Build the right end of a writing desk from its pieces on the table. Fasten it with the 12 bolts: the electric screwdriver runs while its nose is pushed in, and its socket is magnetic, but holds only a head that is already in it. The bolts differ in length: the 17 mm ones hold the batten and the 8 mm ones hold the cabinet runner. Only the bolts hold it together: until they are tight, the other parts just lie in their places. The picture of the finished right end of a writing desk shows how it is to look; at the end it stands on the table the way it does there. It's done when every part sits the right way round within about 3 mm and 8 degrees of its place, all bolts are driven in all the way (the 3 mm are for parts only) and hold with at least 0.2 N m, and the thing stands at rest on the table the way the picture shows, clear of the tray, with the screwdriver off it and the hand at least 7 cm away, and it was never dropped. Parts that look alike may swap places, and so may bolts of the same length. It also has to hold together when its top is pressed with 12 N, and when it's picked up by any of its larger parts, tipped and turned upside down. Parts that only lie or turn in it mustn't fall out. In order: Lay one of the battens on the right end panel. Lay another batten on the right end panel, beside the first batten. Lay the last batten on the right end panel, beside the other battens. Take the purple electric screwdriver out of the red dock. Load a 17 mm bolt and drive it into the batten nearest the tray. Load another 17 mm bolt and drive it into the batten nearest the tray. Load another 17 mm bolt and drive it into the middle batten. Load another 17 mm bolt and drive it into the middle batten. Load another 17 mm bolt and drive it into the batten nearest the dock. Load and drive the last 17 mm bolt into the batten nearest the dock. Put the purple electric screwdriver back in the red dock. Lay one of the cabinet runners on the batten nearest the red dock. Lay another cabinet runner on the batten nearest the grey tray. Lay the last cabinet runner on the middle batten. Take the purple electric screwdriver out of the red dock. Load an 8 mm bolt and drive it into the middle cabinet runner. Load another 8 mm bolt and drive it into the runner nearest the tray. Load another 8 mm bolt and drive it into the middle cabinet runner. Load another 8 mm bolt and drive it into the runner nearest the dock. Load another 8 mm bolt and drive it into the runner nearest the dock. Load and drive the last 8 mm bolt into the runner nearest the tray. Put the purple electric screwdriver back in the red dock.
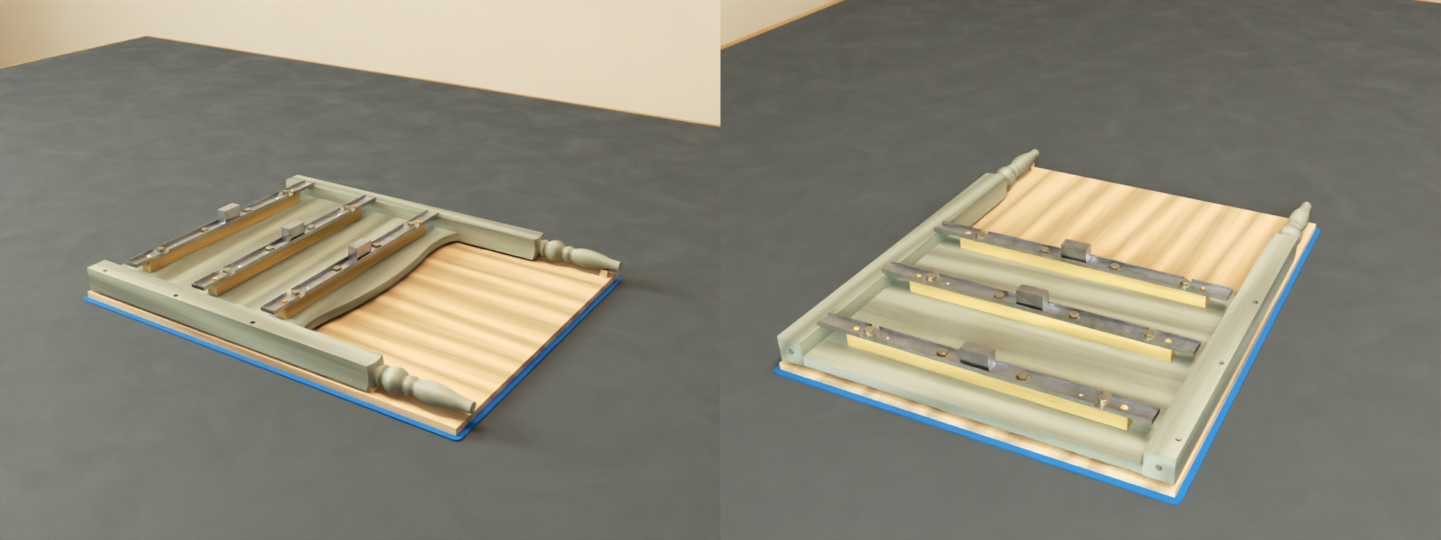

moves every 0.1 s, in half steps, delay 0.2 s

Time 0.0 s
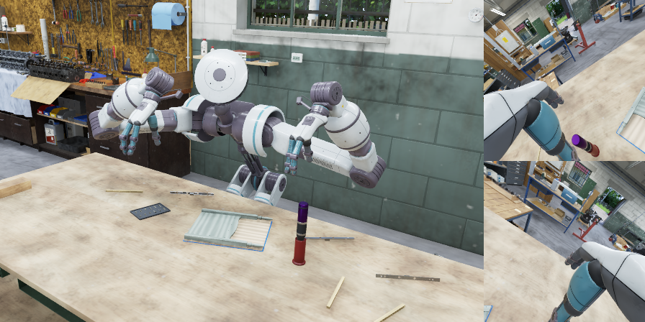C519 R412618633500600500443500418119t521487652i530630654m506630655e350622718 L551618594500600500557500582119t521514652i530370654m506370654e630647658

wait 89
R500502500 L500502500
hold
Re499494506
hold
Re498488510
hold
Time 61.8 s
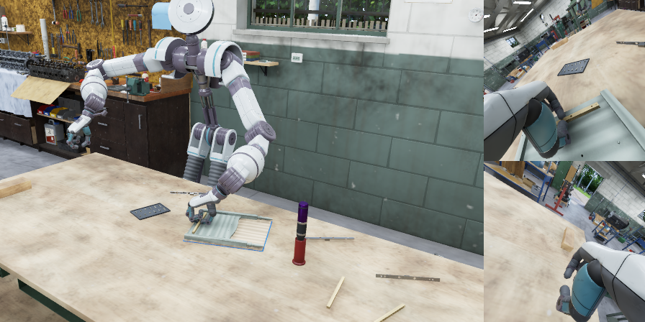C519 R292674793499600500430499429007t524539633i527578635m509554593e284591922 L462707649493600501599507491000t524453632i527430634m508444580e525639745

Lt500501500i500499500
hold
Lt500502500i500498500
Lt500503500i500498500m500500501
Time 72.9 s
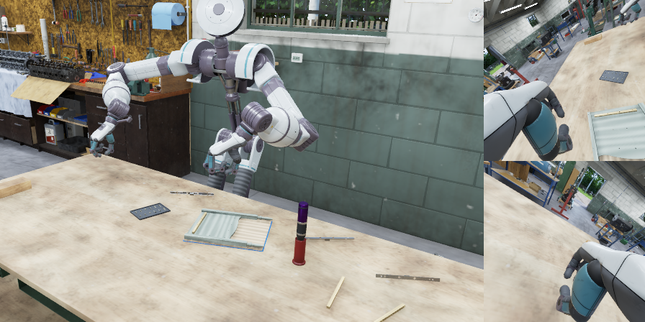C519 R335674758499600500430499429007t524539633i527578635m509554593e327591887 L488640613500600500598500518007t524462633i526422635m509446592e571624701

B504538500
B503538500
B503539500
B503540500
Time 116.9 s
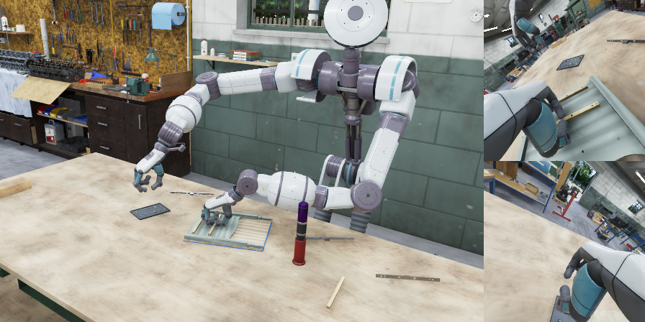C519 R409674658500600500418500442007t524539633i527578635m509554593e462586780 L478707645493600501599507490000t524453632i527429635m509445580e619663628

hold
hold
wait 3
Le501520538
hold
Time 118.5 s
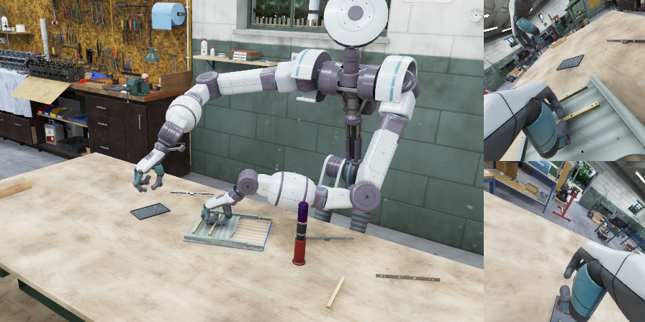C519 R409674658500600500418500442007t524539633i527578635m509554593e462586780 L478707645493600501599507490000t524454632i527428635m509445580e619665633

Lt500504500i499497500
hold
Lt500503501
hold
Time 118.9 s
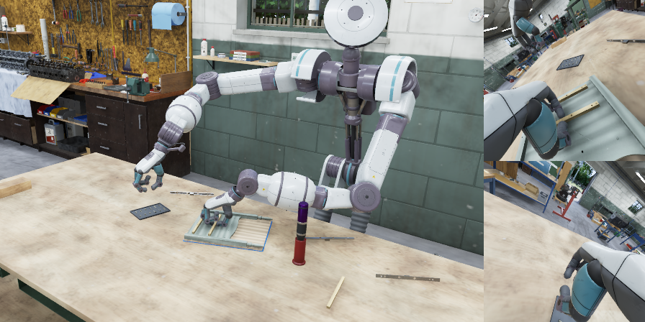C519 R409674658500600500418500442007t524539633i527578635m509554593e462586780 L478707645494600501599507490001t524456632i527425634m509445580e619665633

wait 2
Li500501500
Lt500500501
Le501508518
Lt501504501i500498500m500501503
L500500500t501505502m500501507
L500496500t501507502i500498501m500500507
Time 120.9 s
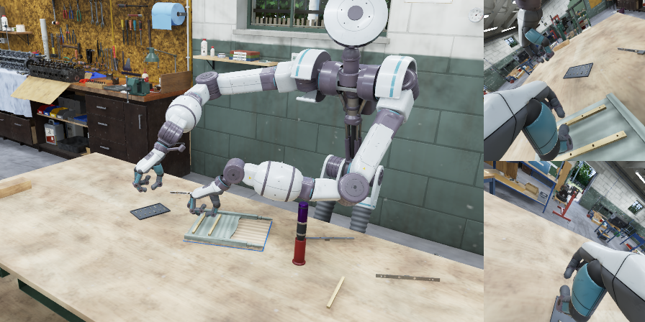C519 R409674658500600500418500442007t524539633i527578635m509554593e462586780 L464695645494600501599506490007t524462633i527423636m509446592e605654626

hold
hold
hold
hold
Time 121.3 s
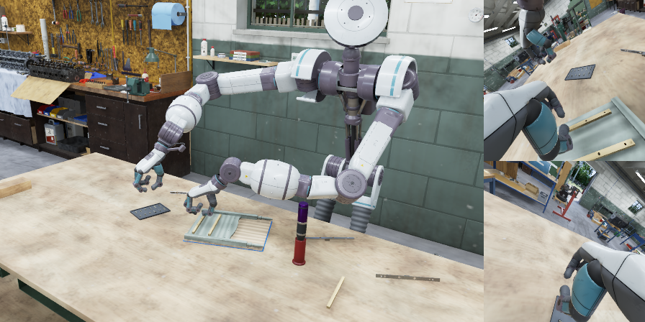C519 R409674658500600500418500442007t524539633i527578635m509554593e462586779 L462694644494600501599507490007t524462633i527423636m509446592e603651625

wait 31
L503496499
L504486495500502500500e501488478
L511470485e505470454
L520452474500504500500
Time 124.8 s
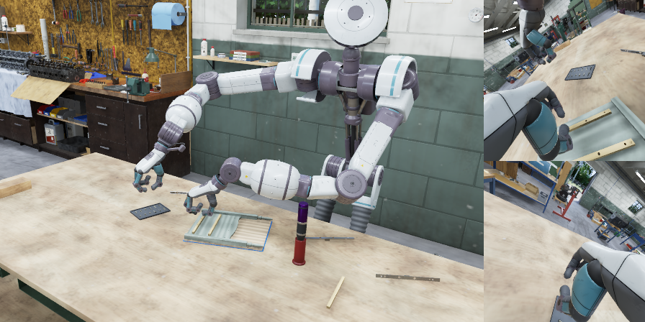C519 R409674658500600500418500442007t524539633i527578635m509554593e462586779 L462694644493600501599507490007t524462633i527423636m509446592e603651625

L532440464500506500500e522470446
L543434454501508498500
L547430444501510498500
L551430440501512498500
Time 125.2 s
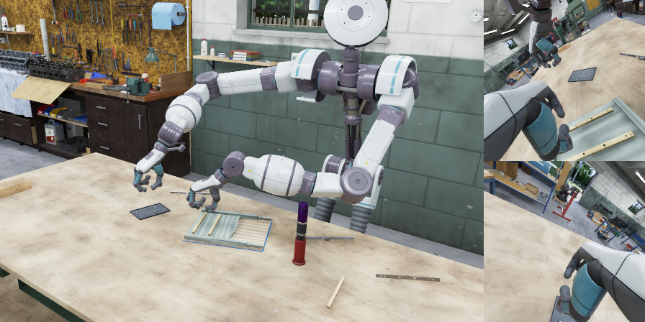C519 R409674658500600500418500442007t524539633i527578635m509554593e462586779 L466685640493600501599507487007t524462633i527423636m509446592e606646615

L553434441499512497500
L552432438499512497500
L555438437502514496500
L558444434502514496500
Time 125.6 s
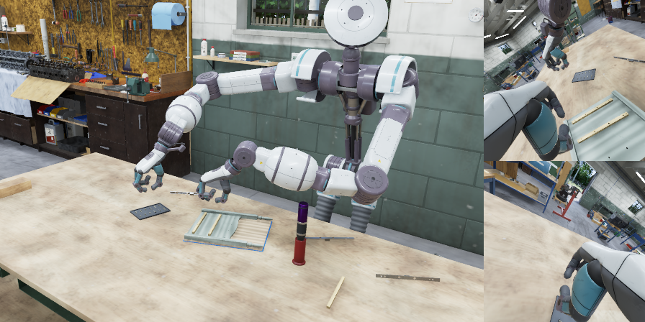C519 R409674658500600500418500442007t524539633i527578635m509554593e462586780 L477671628494600501598506480007t524462633i527423636m509446592e615640603

L562454431501514498500e546484466
L564462426501514498500
L565470424500514496500
L566472422500514496500
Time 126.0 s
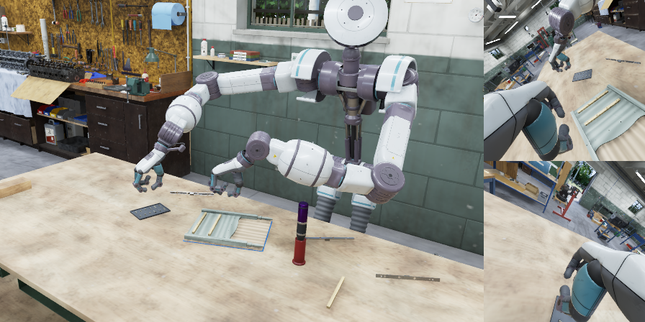C519 R409674658500600500418500442007t524539633i527578635m509554593e462586780 L489659614495600501595505470007t524462633i527423636m509446592e625635594

L567478425501516498500
L568492423501516498500
L566504422499514497500
L565518424499514497500
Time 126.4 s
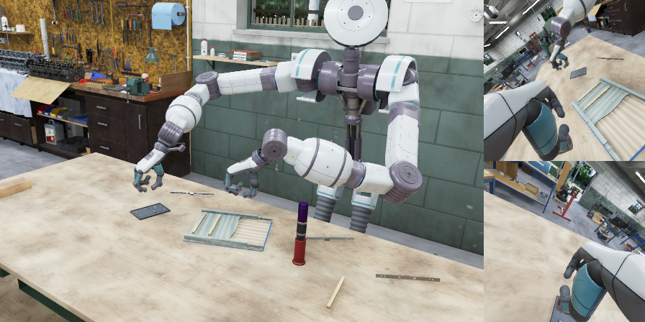C519 R409674658500600500418500442007t524539633i527578635m509554593e462586779 L505653597496600501591504459007t524462633i527423636m509446592e639630586

L565528424499514497500
L566534427500514496500
L566538427500514496500
L563542428499514497500
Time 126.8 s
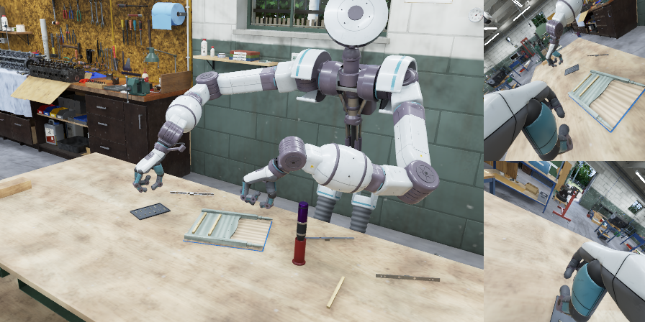C519 R409674658500600500418500442007t524539633i527578635m509554593e462586780 L520657581497600501586503450007t524462633i527423636m509446592e650629583

L559550432499512497500
L555558437501512498500
L551566440501512498500
L551570442498512499500
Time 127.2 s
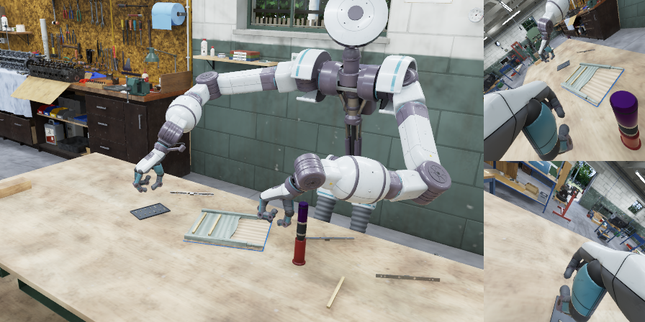C519 R409674658500600500418500442007t524539633i527578635m509554593e462586779 L531665568498600500582502442007t524462633i527423636m509446592e656629583

L550570443498510499500
L552572444499510497500e513502499
L548566447499510497500
L542558451498508499500
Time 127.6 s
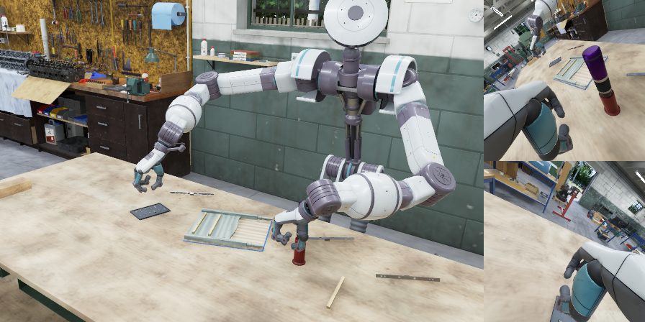C519 R409674658500600500418500442007t524539633i527578635m509554593e462586780 L544681554498600501576502435007t524462633i527423636m509446592e660631584

L532546464498506499500
L522532475499506497500
L511516485
hold
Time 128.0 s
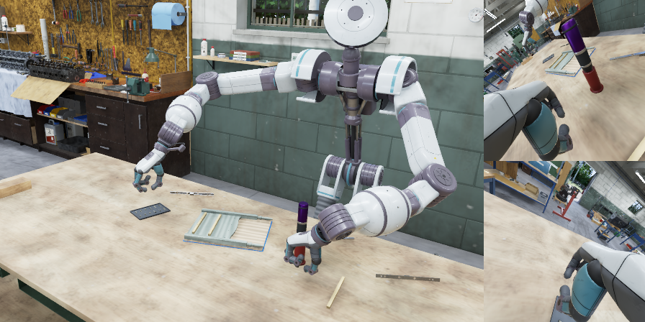C519 R409674658500600500418500442007t524539633i527578635m509554593e462586780 L552692546499600501572501431007t524462633i527423636m509446592e660631584

L502502501498500499500
hold
hold
hold
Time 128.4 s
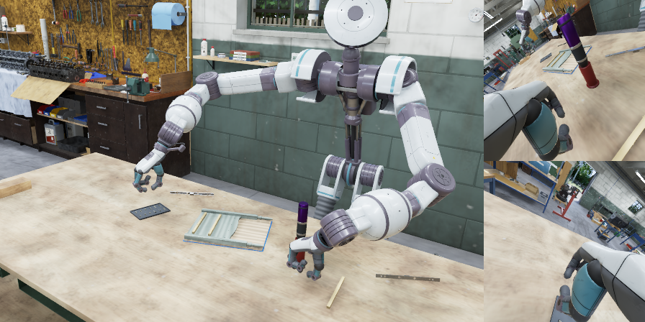C519 R409674658500600500418500442007t524539633i527578635m509554593e462586780 L553694544500600501571501430007t524462633i527423636m509446592e660631584

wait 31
Lt501499500i499498501m499500501
Lt522489503i498481508m499499512
Lt547469497i500449510m497479546
Lt557448482i504421496m496421560
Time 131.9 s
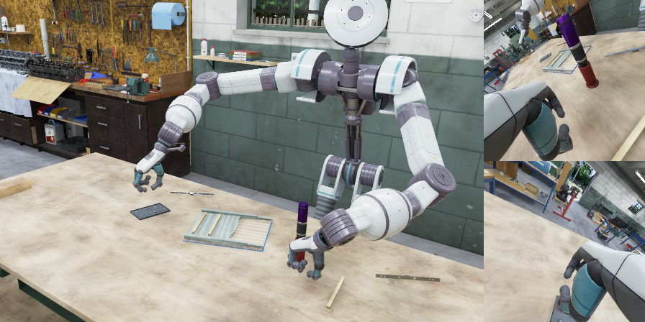C519 R409674658500600500418500442007t524539633i527578635m509554593e462586780 L553694544500600500571500430007t528460634i526419638m508446595e660631584

Lt540435465i510423479m498379530
Lt505436458i511450474m500385488
Lt489457470i509479483
Lt490480484i504492492
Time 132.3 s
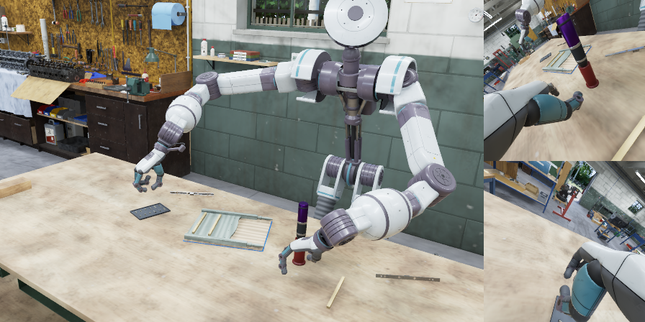C519 R409674658500600500418500442007t524539633i527578635m509554593e462586780 L553694544500600500571500430040t589404614i531336632m505352653e660631584

Lt492493496i502497497m501494494
Lt495499502
Lt495499502
L506500496500496500500t499500501
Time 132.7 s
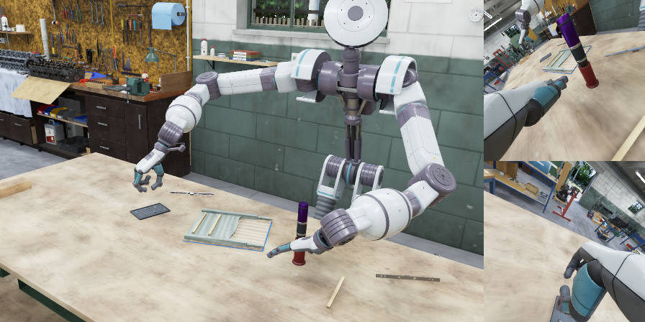C519 R409674658500600500418500442007t524539633i527578635m509554593e462586780 L553694544500600500571500430035t575372591i538323620m506310626e660631584

L518502490500490500500t499499499
L540504481500478500500
L559506472500468500500t500500499
L577508465499458502500t499500500
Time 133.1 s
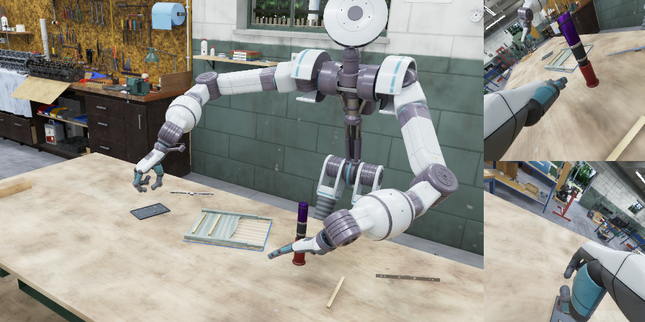C519 R409674658500600500418500442007t524539633i527578635m509554593e462586780 L556694543500600500575500433035t573372592i538323620m507310626e662632584

L585508462499452502500e608500514
L587508469500448500500
L581508477500446500500
L574512492499444502500
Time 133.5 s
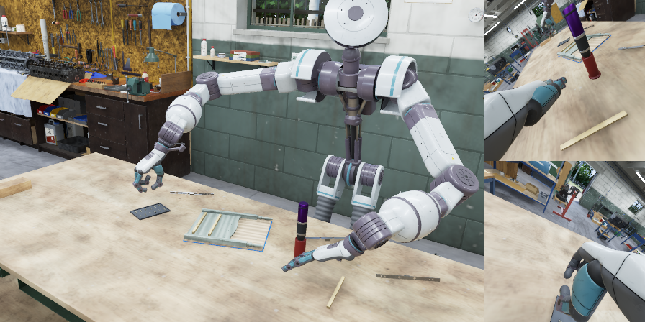C519 R409674658500600500418500442007t524539633i527578635m509554593e462586780 L574696535501600500594499465035t572372592i538323619m507310626e686632587

L565510501499444502500
L557510515499446502500
L549510527500446500500
L540512542498446499500
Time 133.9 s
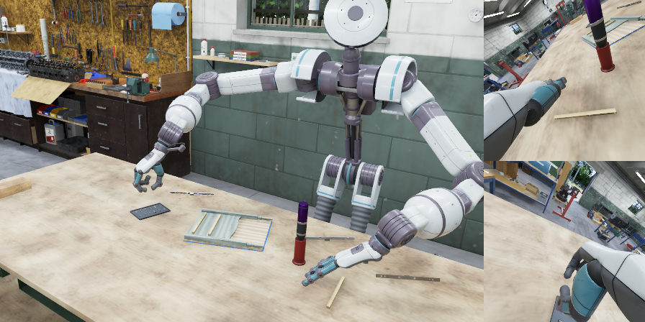C519 R409674658500600500418500442007t524539633i527578635m509554593e462586780 L588698535500600500600500506035t572372592i538323619m507310626e707631594

L530510555498444499500
L520510566499446502500
L512510576499446502500
L504512588498446499500
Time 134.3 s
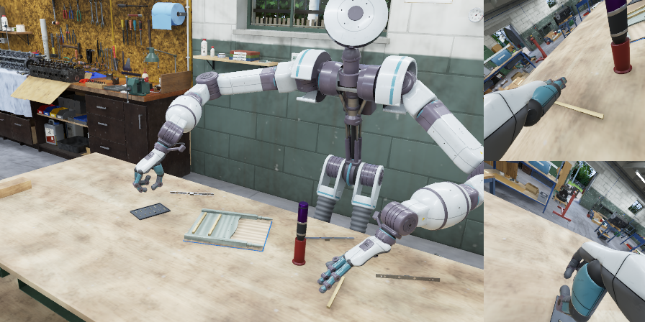C519 R409674658500600500418500442007t524539633i527578635m509554593e462586780 L595700545500600501589499545035t572372592i538323619m507310626e721631603

L496510597499448497500
L491514593499454497500
L492520580498460499500
L498528558499472497500
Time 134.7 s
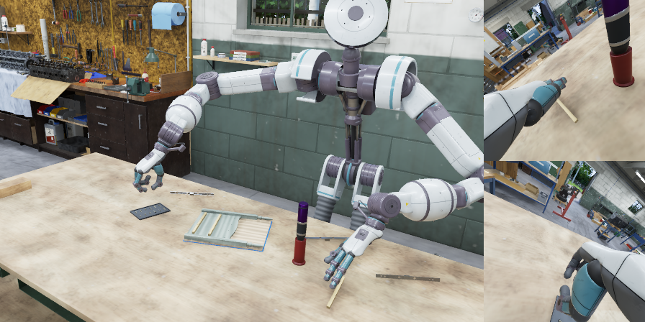C519 R409674658500600500418500442007t524539633i527578635m509554593e462586780 L595702562500600501569500573035t572372592i538323619m507310626e724640613

L502530538499482497500
L504528521
L502522510501498498500
L502510501
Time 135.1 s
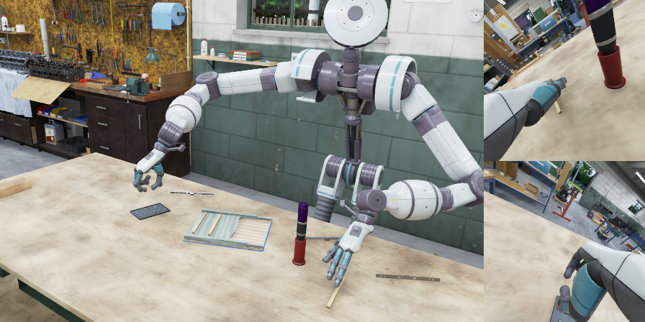C519 R409674658500600500418500442007t524539633i527578635m509554593e462586780 L595708574500600500554500584035t572372592i538323619m507310626e722651625

hold
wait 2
L500502500
hold
L500504500
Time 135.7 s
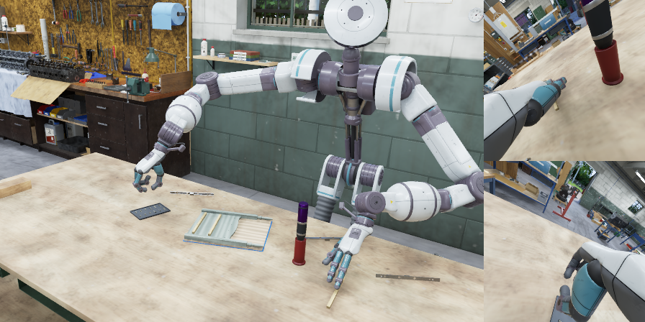C519 R409674658500600500418500442007t524539633i527578635m509554593e462586780 L595709574500600500554500584035t572372592i538323619m507310626e722652625

L500506500
L500508500
L500508500
L500510500
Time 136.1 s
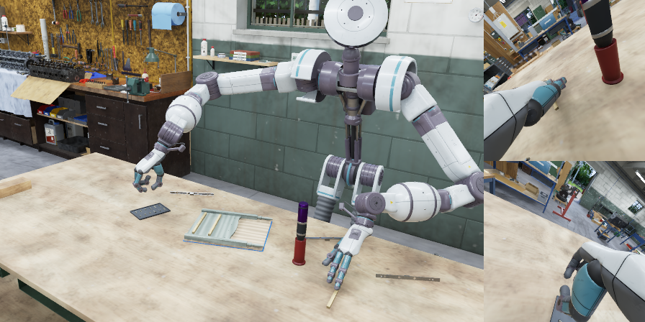C519 R409674658500600500418500442007t524539633i527578635m509554593e462586780 L595710574500600500554500584035t572372592i538323619m507310626e721652625

L502510501
hold
L500498500m499502501
hold
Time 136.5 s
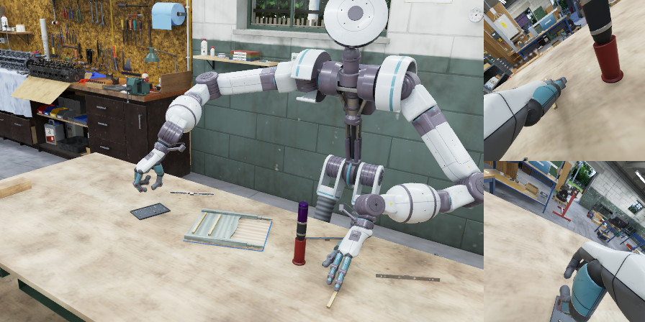C519 R409674658500600500418500442007t524539633i527578635m509554593e462586780 L595712574500600499554501584036t572372592i538323619m507308624e722652626

hold
Lm500501501
hold
hold
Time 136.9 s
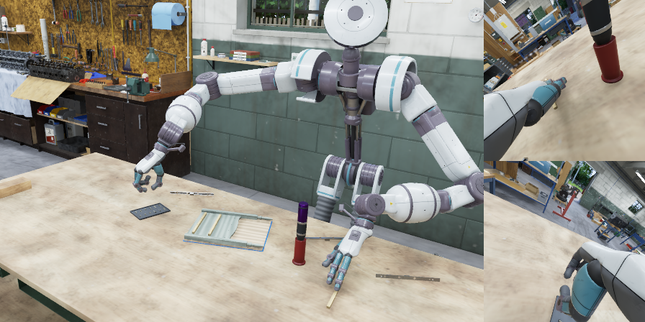C519 R409674658500600500418500442007t524539633i527578635m509554593e462587780 L595711574500600500554500584035t572372592i538323619m506310624e721652626

Lm500502503
L500502500
Lm500503503
L503504499
L508504497
L511502496m500503504
L511502494
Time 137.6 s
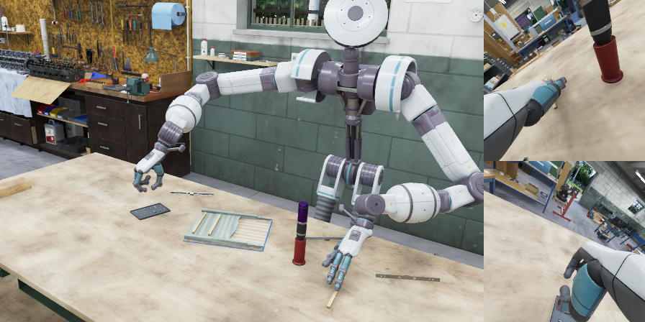C519 R409674658500600500418500442007t524539633i527578635m509554593e462586780 L595711574500600499554500584035t572372592i538323619m507310625e722652626

L510504493m499503505
L509504495m499503504
L508502497
L509502495m500501501
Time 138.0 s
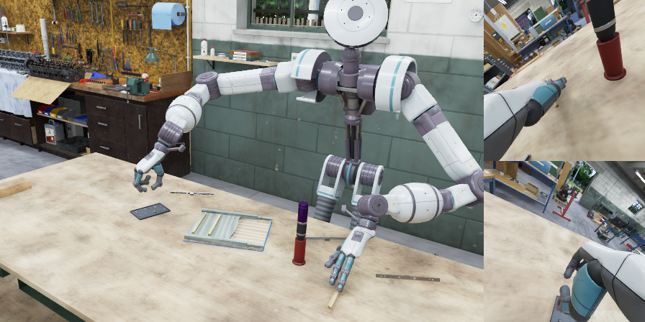C519 R409674658500600500418500442007t524539633i527578635m509554593e462586780 L597711573500600499554501584035t572372592i538323619m506310626e723651626

L507500494m500499498
L509502495m500498497
L509504495
L509504495
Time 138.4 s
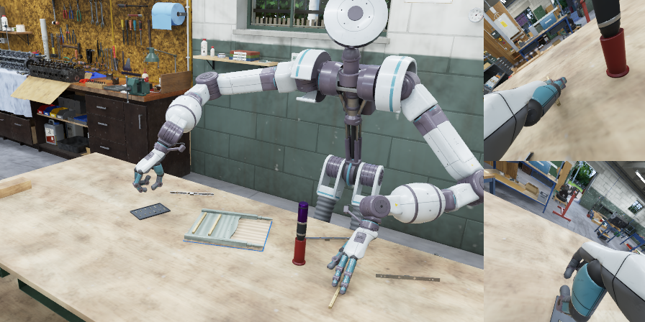C519 R409674658500600500418500442007t524539633i527578635m509554593e462586780 L599712572500600500554500584034t572372592i538323619m506312628e725650626

L506502496
hold
hold
hold
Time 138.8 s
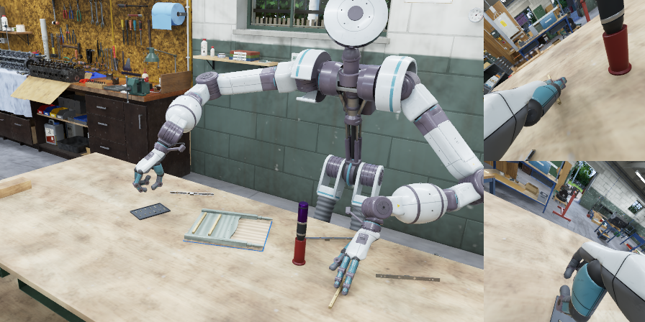C519 R409674658500600500418500442007t524539633i527578635m509554593e462586780 L601712571500600500554500584035t572372592i538323619m506311626e726649626

Le483550558
hold
L504498502
L504488495
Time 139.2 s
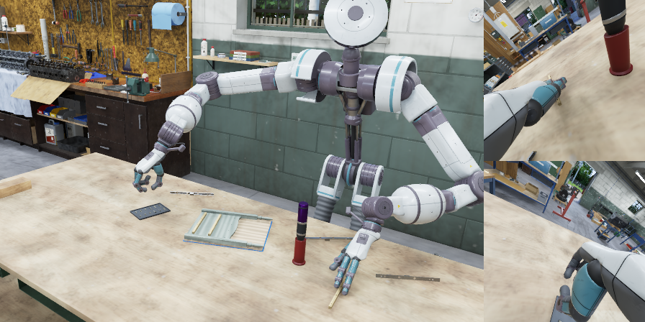C519 R409674657500600500418500442007t524539633i527578635m509554593e462586780 L601713571500600501554499584035t572372592i538323619m506311626e725652630

L505488498
L503482497
L503472499
L502472501
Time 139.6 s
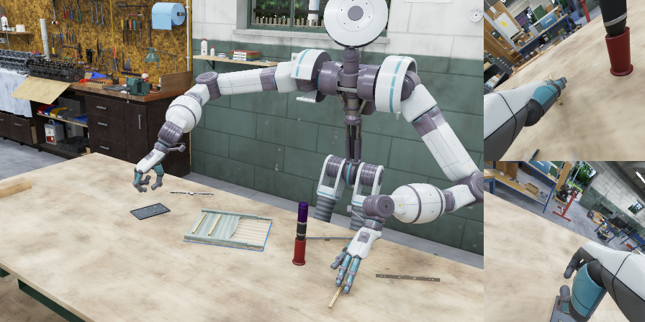C519 R409674658500600500418500442007t524539633i527578635m509554593e462586780 L602710570500600500554500584035t572372592i538323619m506311626e725654632

L500484500
hold
hold
L500500500
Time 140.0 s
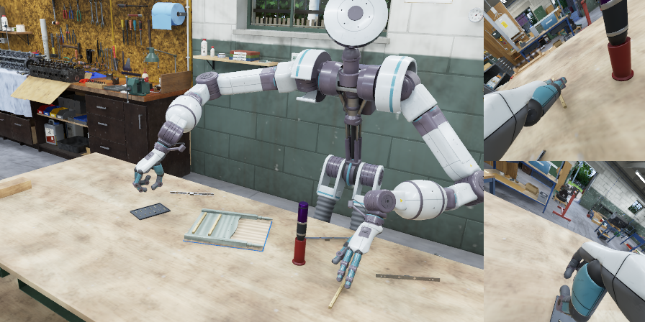C519 R409674658500600500418500442007t524539633i527578635m509554593e462586780 L602706570500600500554500584035t572372592i538323619m506311626e725653631

hold
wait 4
L500496496500498500500
L499490488500494500500
L497482472500486500500
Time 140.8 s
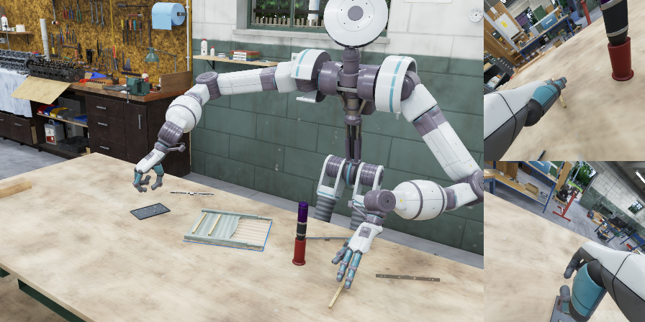C519 R409674658500600500418500442007t524539633i527578635m509554593e462586780 L602706570500600500554500584035t572372592i538323619m506311626e725653631

L495480454500478500500
L491478437500468500500
L489476423500458500500
L489474414500454500500e421528475
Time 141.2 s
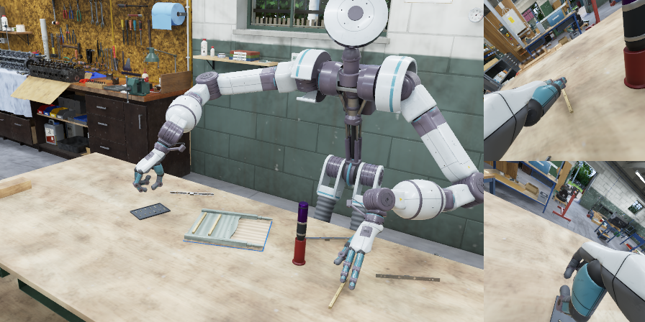C519 R409674658500600500418500442007t524539633i527578635m509554593e462586780 L601702563500600500543500590035t572372592i538323619m506311626e718656629

L490474410499452497500
L493476418499456497500
L493480429498462499500
L493486447498472499500
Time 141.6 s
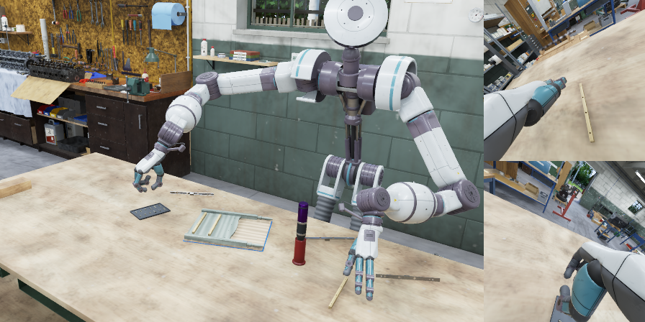C519 R409674658500600500418500442007t524539633i527578635m509554593e462586780 L599697545500600501510499599035t572372592i538323619m506311626e701662624

L496490465496480498500
L499496482
L499498493498496499500
hold
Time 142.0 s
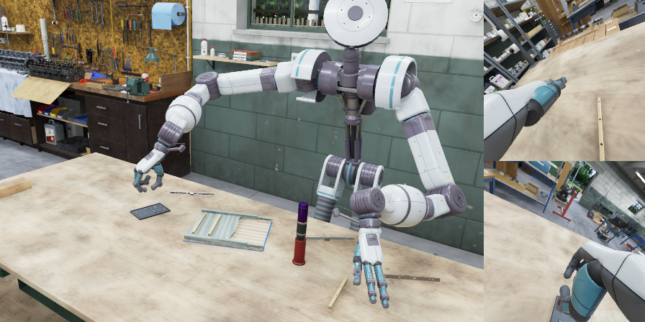C519 R409674658500600500418500442007t524539633i527578635m509554593e462586780 L598694535499600501492499600035t572372592i538323619m506311626e693663621

hold
hold
hold
hold
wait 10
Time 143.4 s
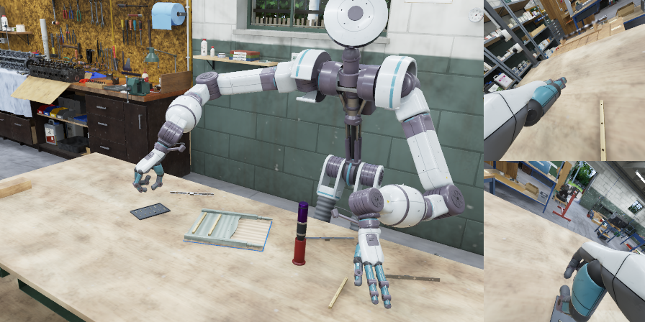C519 R409674658500600500418500442007t524539633i527578635m509554593e462586780 L598694534500600500490500600035t572372592i538323619m506311626e692663621

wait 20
Lt503501501i499501502m500501501
Lt521520512i494510511m500518515
Lt527554534i489521520m499583528
Lt505589553i487540529m501624493
Lt454610552i489532521m503610451
Lt425596530i494528514m507557441
